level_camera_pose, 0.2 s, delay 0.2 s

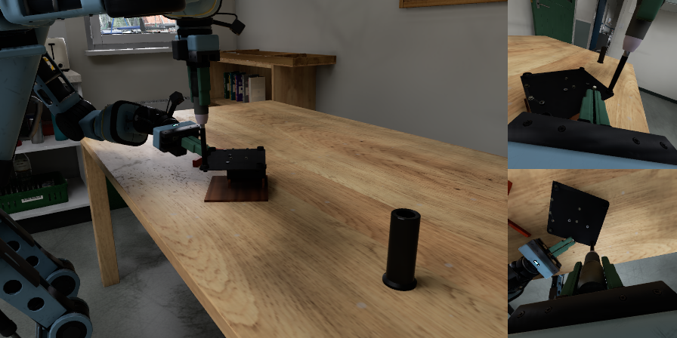R -111 130 865, 1 100 1, 49 0 -87, 35. L -119 259 933, 71 20 -68, -69 0 -72, 2. Base. Camera 356, -1 31 95, 100 2 0
R472532466501600501549500413035 L470565483571520432431500428002 B500500500

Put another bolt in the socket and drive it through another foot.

R473533466501600501549500413000 L472568482571520432431500428000
